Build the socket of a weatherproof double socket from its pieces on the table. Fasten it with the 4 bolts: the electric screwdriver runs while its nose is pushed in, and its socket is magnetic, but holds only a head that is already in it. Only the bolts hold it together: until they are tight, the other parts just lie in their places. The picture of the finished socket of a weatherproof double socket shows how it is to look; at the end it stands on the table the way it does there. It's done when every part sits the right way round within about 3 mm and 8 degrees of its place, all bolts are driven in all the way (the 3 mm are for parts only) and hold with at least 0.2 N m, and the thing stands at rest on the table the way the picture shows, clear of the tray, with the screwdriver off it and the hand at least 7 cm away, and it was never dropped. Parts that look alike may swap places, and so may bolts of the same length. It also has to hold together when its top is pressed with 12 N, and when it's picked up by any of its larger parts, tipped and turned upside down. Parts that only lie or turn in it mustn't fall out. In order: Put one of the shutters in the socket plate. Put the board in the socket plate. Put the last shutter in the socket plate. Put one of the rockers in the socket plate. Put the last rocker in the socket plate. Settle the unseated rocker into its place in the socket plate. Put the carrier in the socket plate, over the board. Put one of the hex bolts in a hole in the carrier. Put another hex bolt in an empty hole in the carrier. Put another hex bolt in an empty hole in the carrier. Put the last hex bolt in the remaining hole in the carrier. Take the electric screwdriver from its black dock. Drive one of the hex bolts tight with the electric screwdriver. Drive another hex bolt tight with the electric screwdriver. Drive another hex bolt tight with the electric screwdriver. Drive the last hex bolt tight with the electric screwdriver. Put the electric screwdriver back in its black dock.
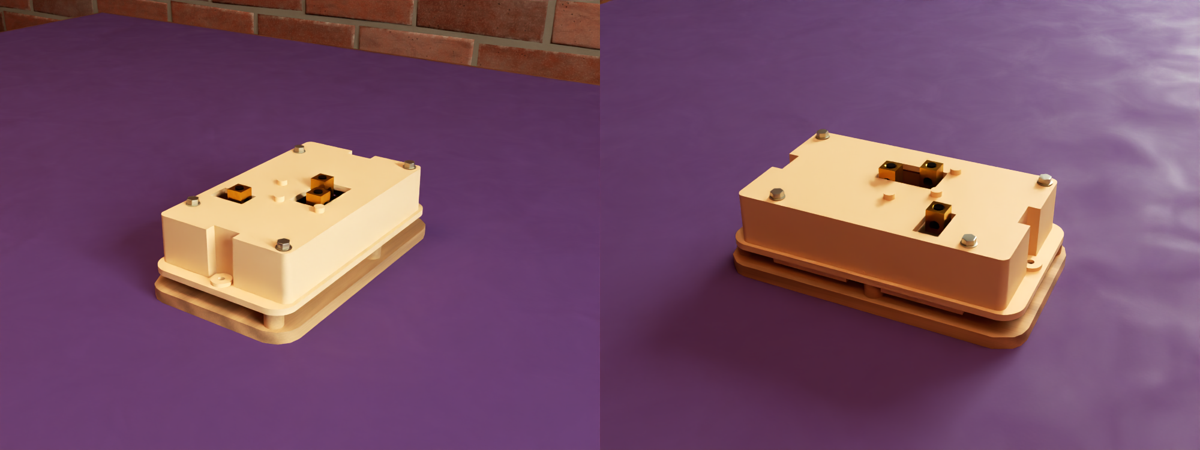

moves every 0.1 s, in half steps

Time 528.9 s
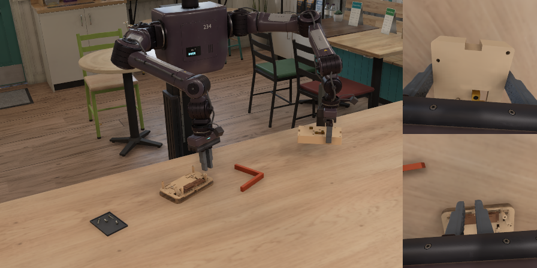C524 R491696620507599492429499430015e426599660 L611701684500600501471500404098e604602752

R467498489 L408496473500566500500
R467498489 L408494476500566500500
R470498488 L409492474500564500500
R470500488 L409494474500564500500
R472500489 L408494473499564502500
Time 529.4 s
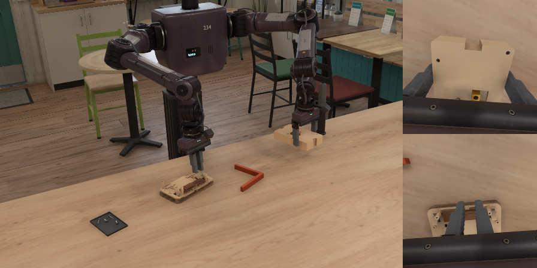C524 R483695616507599492429499430015e421600661 L586701676501600500420501441098e599598742

R473498490 L409494474499564502500
R477498492 L411494475500564500500e457486445
R478498495 L411494475502564501500
R480500496 L409494474502566501500
R482500495 L411494475500564500500
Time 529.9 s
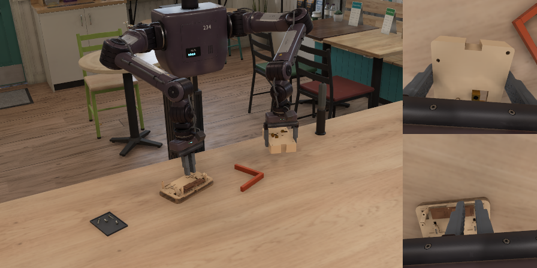C524 R477696614507599492429499430015e417599662 L561700668500600501400500500098e588595728

R485498494 L411494475500564500500
R487496495 L412492478500564500500
R490496497 L414492479500562500500
R491498500 L424494480500554500500
R493498501 L438496485500546500500
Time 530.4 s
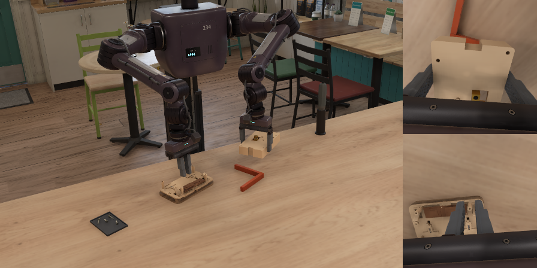C524 R473696612507599492429499430015e415599662 L537699661501600501417501556098e572593717

R496498500 L456496490499534502500
R497496501 L472496494499522502500
L488496498500512500500
L496496503
hold
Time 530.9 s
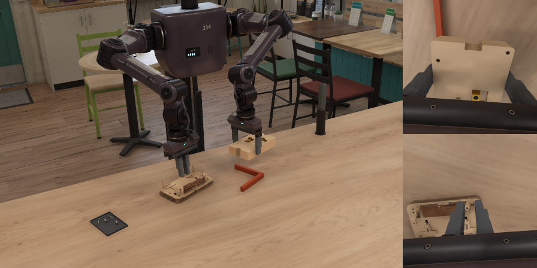C524 R472696611507599492429499430015e414599662 L530698659501600500429500571098e566592714

hold
hold
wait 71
B500497500
B500489500
B500479500
